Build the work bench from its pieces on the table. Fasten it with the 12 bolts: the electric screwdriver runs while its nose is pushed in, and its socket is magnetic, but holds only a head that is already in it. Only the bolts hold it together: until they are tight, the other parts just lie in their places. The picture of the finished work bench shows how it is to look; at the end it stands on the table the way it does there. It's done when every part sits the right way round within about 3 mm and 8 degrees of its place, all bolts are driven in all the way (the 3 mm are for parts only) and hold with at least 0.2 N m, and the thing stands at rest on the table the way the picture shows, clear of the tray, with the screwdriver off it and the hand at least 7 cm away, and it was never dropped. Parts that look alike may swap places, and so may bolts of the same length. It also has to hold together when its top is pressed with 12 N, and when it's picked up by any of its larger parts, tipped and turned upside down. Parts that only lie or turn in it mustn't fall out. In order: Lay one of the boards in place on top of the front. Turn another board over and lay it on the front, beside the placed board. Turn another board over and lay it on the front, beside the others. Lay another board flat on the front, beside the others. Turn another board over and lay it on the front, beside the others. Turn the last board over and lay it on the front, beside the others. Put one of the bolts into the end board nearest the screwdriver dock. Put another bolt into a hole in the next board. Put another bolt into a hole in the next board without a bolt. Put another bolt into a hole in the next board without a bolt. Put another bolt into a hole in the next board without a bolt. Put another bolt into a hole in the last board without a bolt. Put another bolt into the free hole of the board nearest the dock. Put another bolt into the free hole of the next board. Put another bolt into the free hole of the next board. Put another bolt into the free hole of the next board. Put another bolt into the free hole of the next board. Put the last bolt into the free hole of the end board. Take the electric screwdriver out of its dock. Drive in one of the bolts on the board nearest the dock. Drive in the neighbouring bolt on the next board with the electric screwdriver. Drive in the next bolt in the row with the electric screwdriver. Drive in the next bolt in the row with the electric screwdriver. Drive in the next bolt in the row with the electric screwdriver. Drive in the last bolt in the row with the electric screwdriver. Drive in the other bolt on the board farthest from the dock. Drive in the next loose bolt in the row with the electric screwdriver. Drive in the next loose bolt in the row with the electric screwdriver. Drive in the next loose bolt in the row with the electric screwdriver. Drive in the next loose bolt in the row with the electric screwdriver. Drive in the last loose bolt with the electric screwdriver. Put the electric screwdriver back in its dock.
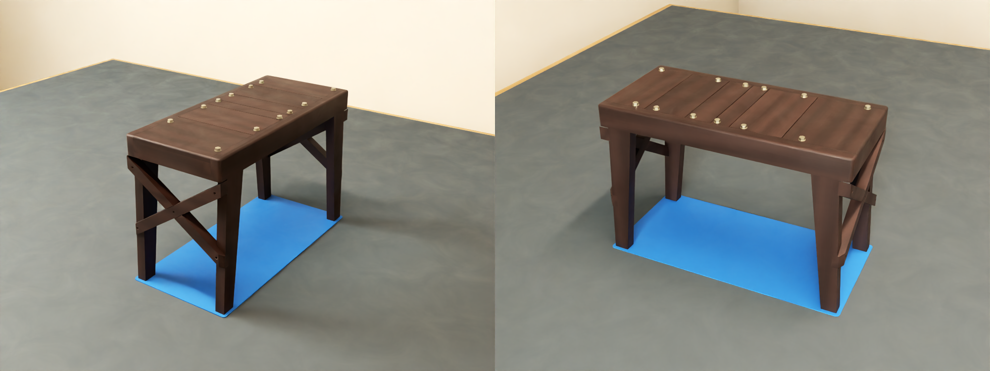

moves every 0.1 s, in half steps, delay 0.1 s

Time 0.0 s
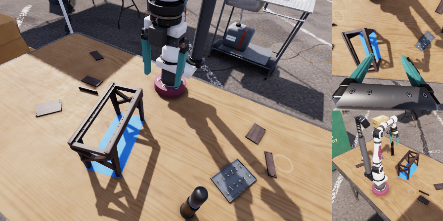C549 R503571338499600499588500452080

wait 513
R491502501498502501485
R476504502498506501500
R456510504497512502500
R436516505495520503500
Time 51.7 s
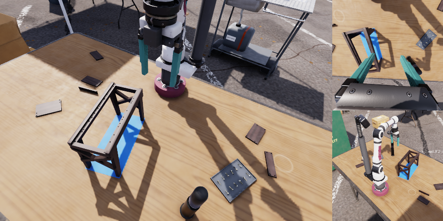C549 R499572339499600498586500449069

R420524509497524502500
R410534517499526503500
R407540523500528504500
R405546527502530503500
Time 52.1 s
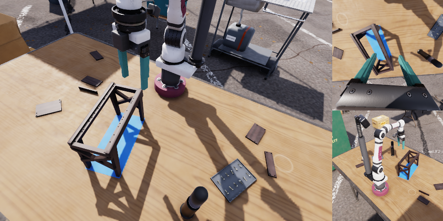C549 R482578341497600496575500434065

R406548533501530502500
R412548539503528501500
R418546542504528502500
R424544544504526502500
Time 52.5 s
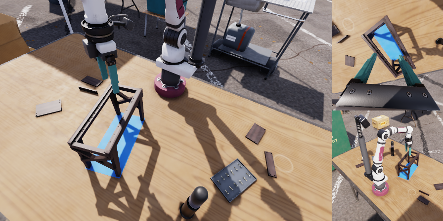C549 R462589349497600499559500419065

R426542547503526501500
R423544551503528501500
R423548558501528502500
R427550562501528502500
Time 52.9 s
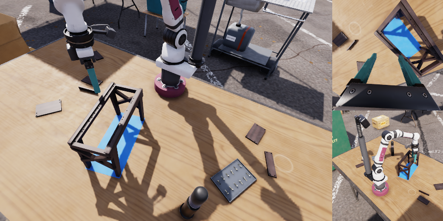C549 R446599360498600500542501409065

R434550566503528501500
R443548565503528501500
R447550568503526501500
R448552571503526501500
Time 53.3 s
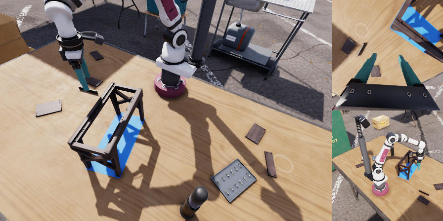C549 R431611376499600502520502402065

R449552575501528502500
R451552579501528502500
R456552580501528502500
R461548580501528502500
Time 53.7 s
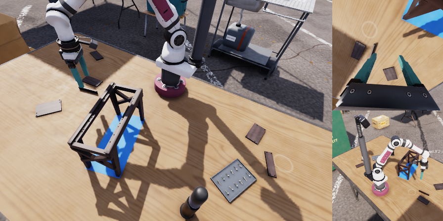C549 R421621390500600501501501400065

R464546583501526502500
R468548585501526502500
R472552588501528502500
R476552590501528502500
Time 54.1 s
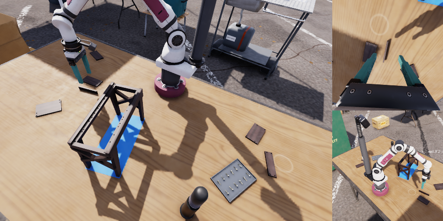C549 R414632409501600501481501402065

R482550586501526502500
R486550577502524503500
R491546556502518503500
R495540531502510503500
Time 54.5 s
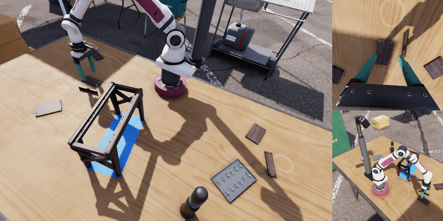C549 R410644427500600500461500408065

R496532514501504502500
R499522505
R501510502
R500504500
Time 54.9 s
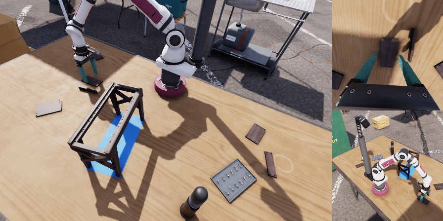C549 R410649429499600500460500408065

hold
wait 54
R500502500
R500508500502500499500
R500514500
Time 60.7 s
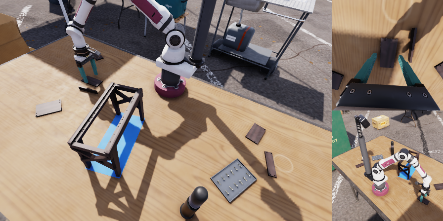C549 R410650429499600501460500408065

R498516501
R498516501
R497516499
R497512499
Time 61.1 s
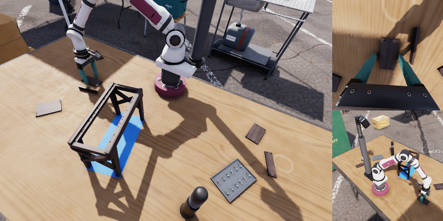C549 R410653429500600501460501408065

R500508500
R500504500
hold
R500500500502500499493
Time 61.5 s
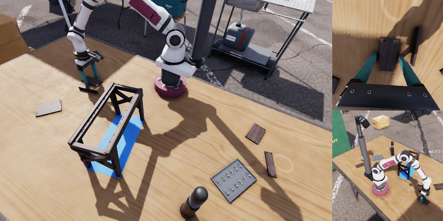C549 R409655429500600501460501408065

hold
hold
R498500501500500500493
R498500501500500500493
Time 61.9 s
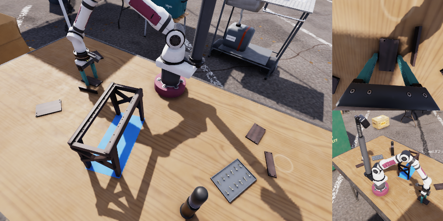C549 R409655429500600502460502408058

R500500500500500500493
R500500500498500501493
hold
R500500500500500500493
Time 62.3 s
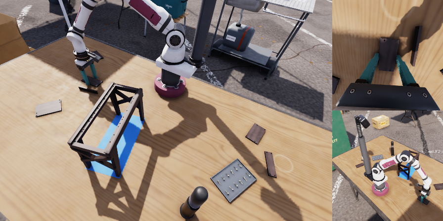C549 R409655429500600501460501408050

hold
hold
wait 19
R500498500
R500492500
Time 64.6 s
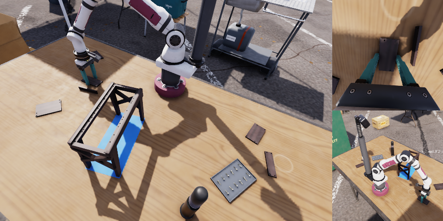C549 R409655429500600501460501408050

R501486497500496500500
R498470485500486500500
R495454471501476502500
R492442454501460502500
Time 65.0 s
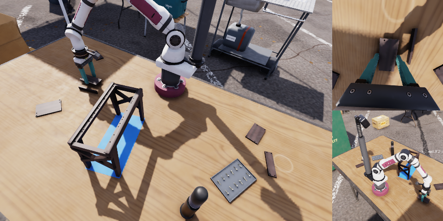C549 R409649427499600502466501406050

R489434440499444503500
R490436430499438503500
R491444424499438503500
R496446417499436503500
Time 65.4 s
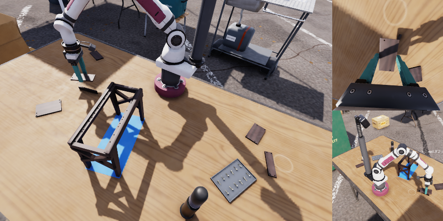C549 R407636413496600502507502400050

R502446411501434502500
R506446406502432503500
R510448409499432503500
R514452411499434503500
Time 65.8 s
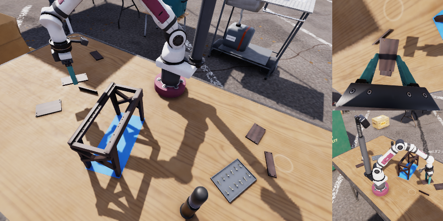C549 R408623391493600501560505420050

R515456413501436502500
R520458410501436502500
R524456405501434502500
R528458408501436502500
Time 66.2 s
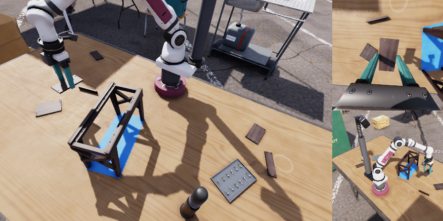C549 R411614374491600499588507452050

R532460410500436500500
R537462412500436500500
R540466413501434502500
R544470415501436502500
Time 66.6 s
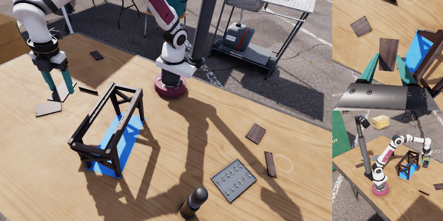C549 R420604353491600496599509506050

R548472419500438500500
R554476421502436499500
R558480421502434499500
R564484419502432499500
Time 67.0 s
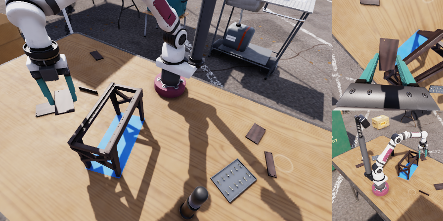C549 R431598335493600495585509552050

R568490422502432499500
R568496429503434498500
R566504434504438495500
R563518441504444495500
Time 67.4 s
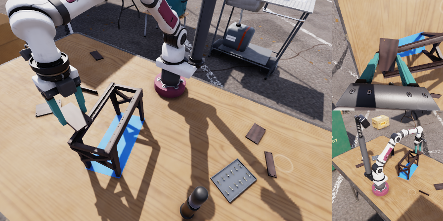C549 R444597321496600496554506584050

R557532451504450495500
R538534466504464495500
R520530482502480496500
R508522493
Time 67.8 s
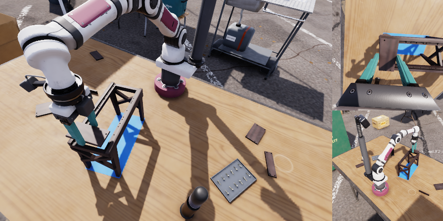C549 R455604311500600499524501597050

R502512496
hold
R500502500
hold
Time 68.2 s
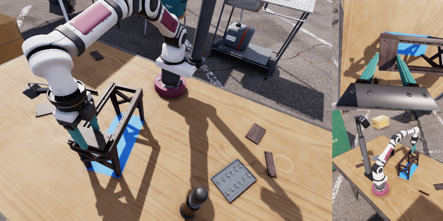C549 R455605311500600499523501597050

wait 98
R503502498501500497500
R504506495499498494500
R502508496
R501510497500500496500
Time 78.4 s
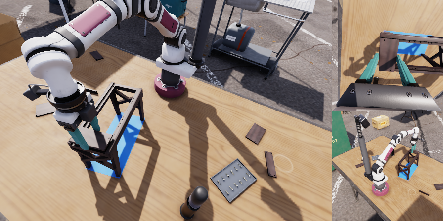C549 R456606310503600499523500597050

R499508498
R497506499500500500500
R497504502
R497502502499500503500
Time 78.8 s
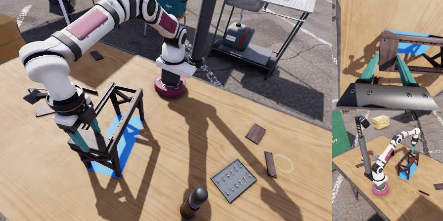C549 R455608310504600499523500597050

R498502501500500504500
R498502501503500505500
R498502501503500505500
R500502500500500504500
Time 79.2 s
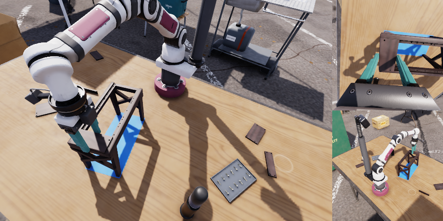C549 R455608310502600499523500597050

R500502500
R503502501
R502502499
R500502500
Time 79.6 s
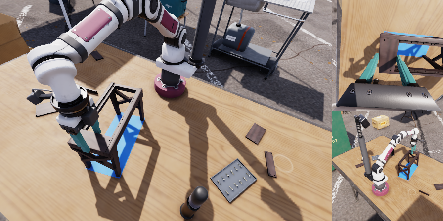C549 R455609310500600499523501597050

hold
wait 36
R500500500500500500514
R500500500500500500506
hold
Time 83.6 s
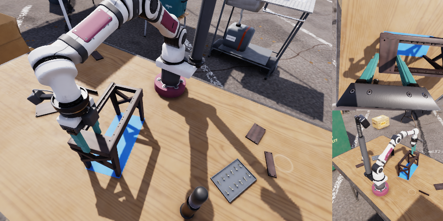C549 R455609310500600499523501597050

hold
hold
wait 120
R500496500
R498488501500500500506
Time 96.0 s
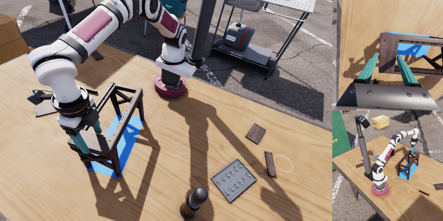C549 R455609310500600499523501597056

R488476507501502506500
R472466516503506514500
R449464532505512525500
R423472546508518534500
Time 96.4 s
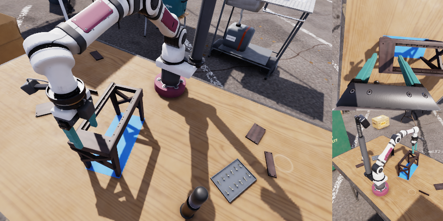C549 R451603313493600501526501597062

R411482558512520537500
R407490567514520536500
R410500572515520535500
R412504576519518533500
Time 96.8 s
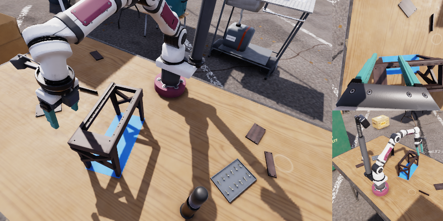C549 R430600328466593514541502591062

R419508576520516530500
R424512573518514527500
R429514577517512525500
R431514585519512526500
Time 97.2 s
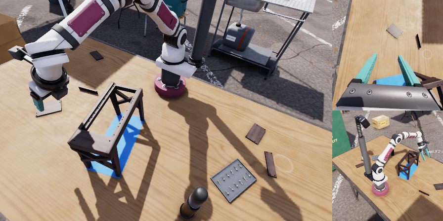C549 R413602345451582529550499586062

R437516587520510523500
R442520588519508521500
R447524593520508519500
R449526596519508517500
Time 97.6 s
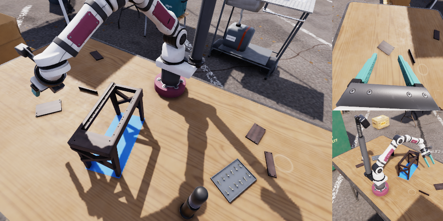C549 R401606362442570542556497583062

R453526599517506513500
R459524602516504512500
R462522603515504510500
R466524602514504508500
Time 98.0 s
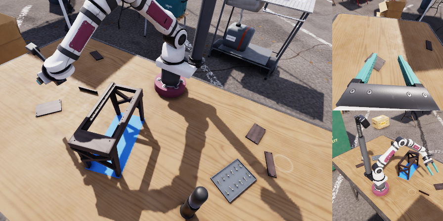C549 R392611383438559552559492580062

R473526601513504506500
R477528601512504505500
R481530603509504504500
R485532606508504502500
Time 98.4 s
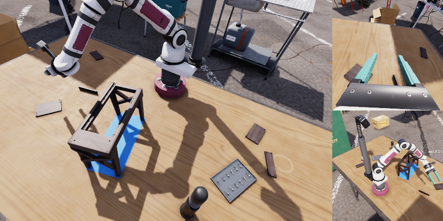C549 R386617405437552558562488578062

R491532604505504501500
R496530601503504501500
R500532604503504501500
R502532605500506500500
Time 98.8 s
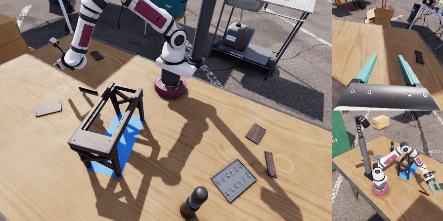C549 R383623428438549561564487576062

R509530603497508499500
R514528600497508499500
R517528598497506499500
R522528598495508499500
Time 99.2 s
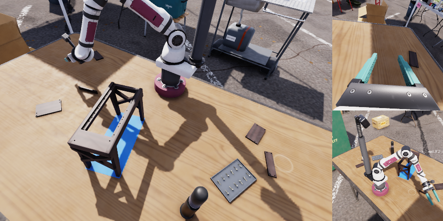C549 R385630450441550563567488573062

R526530598493508500500
R530530600491510501500
R534532600488510500500
R540532597488510500500
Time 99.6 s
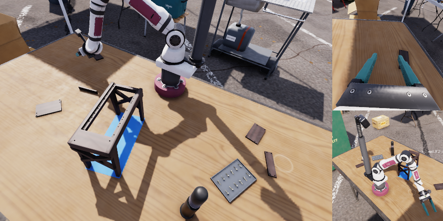C549 R391636471445555563572492569062

R541528587489510502500
R537526576489510502500
R526528554491508501500
R514532533
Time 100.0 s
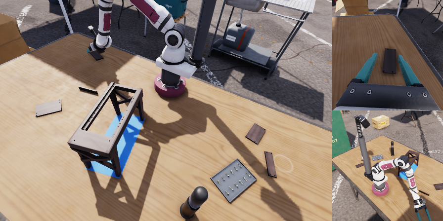C549 R399642489448559562576499565062

R505528513
R502518503
R502510499
hold
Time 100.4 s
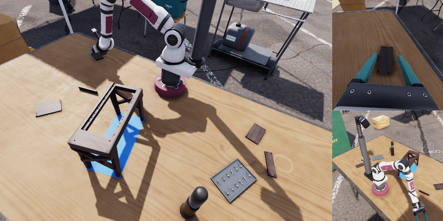C549 R400648492449560562577499564062

hold
R500500500
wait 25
R500502500
R497506499
R497510499501500502500
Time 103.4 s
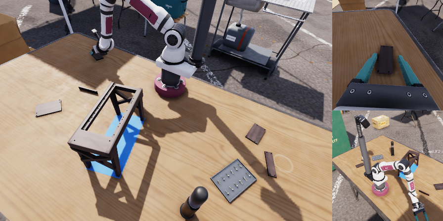C549 R400648492449560562577499564062

R496516500
R495518499
R495514499
R497510499
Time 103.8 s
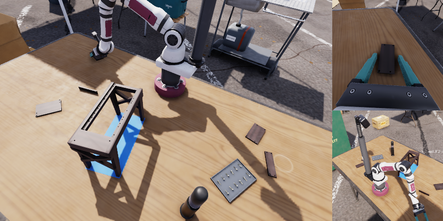C549 R399651492449559562577500564062

R500508500
R500504500
hold
R500500500498500501493
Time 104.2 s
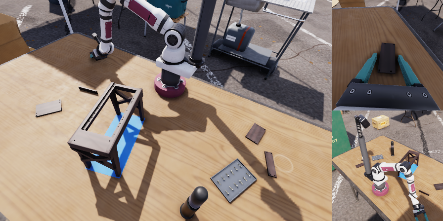C549 R399653492449559562577500564062

hold
hold
hold
hold
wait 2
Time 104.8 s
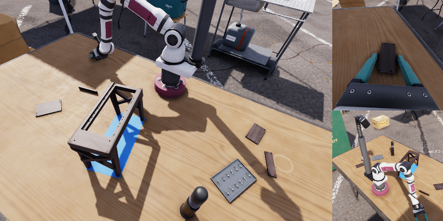C549 R399653492448560562577500564062

R500500500500500500493
hold
R500500500500500500493
hold
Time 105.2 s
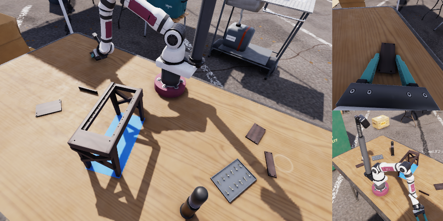C549 R399653492448560562577500564047

hold
hold
R500500500500500500493
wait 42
R500498500
R497492499501502502500
R497480495500504504500
R496458484495508512500
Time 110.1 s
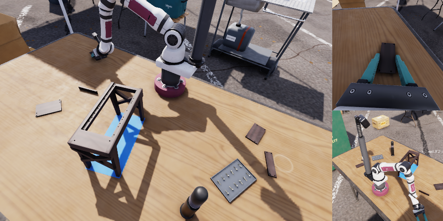C549 R398652491449559562578501563046

R494440469490516522500
R490430450482524533500
R487428434478530542500
R487430422474534547500
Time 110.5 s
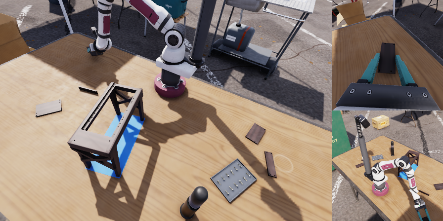C549 R397640485446556564582518554046

R488438415471534549500
R491448413469532550500
R494458413466532549500
R497464414463534549500
